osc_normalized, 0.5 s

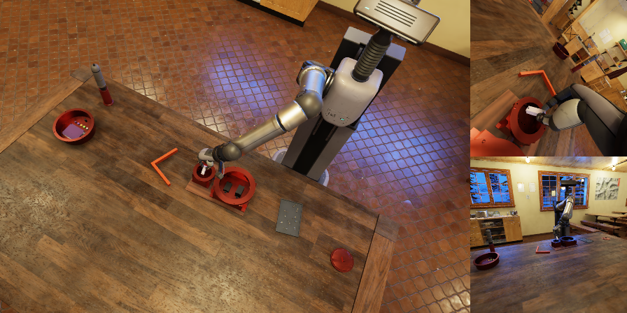R 517 -378 121, 3 -1 -100, 0 -100 1, 1, tips 13 30 104, 13 49 105, 6 37 56, -9 35 50. Base. Camera 1026 -94 1168, -50 -16 -85, -46 88 10

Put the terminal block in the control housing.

[-0.027, -0.030, -0.069, -0.016, -0.056, 0.014, 1.00, 0.000, 0.000, 0.000, 0.000, 0.000, 0.000, 0.000, 0.000, 0.000, 0.000, 0.000, 0.000, 0.000, 0.000, 0.000]
